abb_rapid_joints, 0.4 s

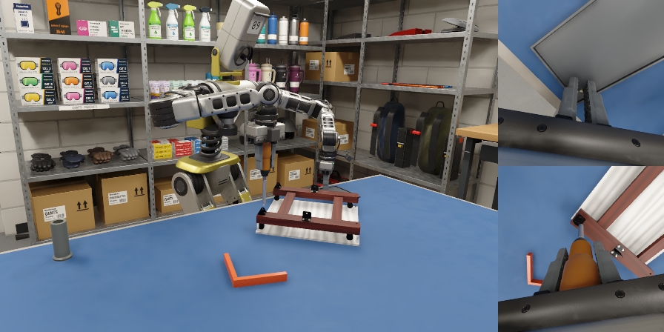R joints 86 60 -76 107 -89 101 -119, 424 -279 217, 0 0 -100, 26 97 0, 35. L joints 69 49 -93 106 71 -76 -101, 401 203 15, 0 1 -100, 33 -94 -1, 11. Torso joints 385. Base. Camera 1036 -1170 507, -58 77 -26, 80 61 1
T_ROB_R: MoveAbsJ [86.3,60.2,-76.3,106.7,-88.6,100.6,-118.6], vmax, fine, tool0;
T_ROB_R: g_MoveTo 34.6;
T_ROB_L: MoveAbsJ [68.7,48.8,-93.2,105.9,70.6,-75.9,-100.8], vmax, fine, tool0;
T_ROB_L: g_MoveTo 10.6;
Set_torso [384.9];
Set_base [0.0,0.0,0.0];

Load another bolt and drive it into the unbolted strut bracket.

T_ROB_R: MoveAbsJ [86.4,60.2,-76.3,106.7,-88.6,100.7,-118.6], vmax, fine, tool0;
T_ROB_R: g_MoveTo 0.3;
T_ROB_L: MoveAbsJ [69.9,48.1,-92.3,104.5,72.1,-77.1,-102.3], vmax, fine, tool0;
T_ROB_L: g_MoveTo 8.4;
